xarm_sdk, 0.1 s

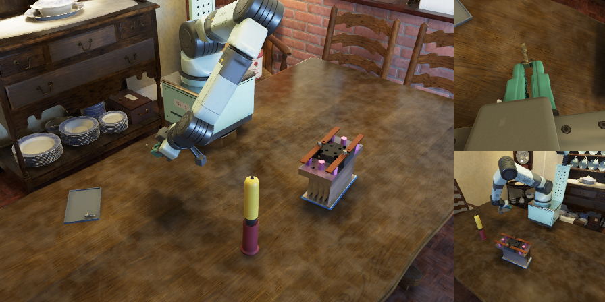R 115 -334 145, -76 1 -65, -32 87 39, 10. Camera 1024 -1010 877, -57 61 -55, 73 68 0
arm.set_servo_cartesian([114.5, -333.6, 144.7, 149.0, -41.2, -138.4])
arm.set_gripper_position(89)

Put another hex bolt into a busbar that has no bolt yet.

arm.set_servo_cartesian([121.7, -330.4, 153.2, 142.5, -40.0, -125.9])
arm.set_gripper_position(3)
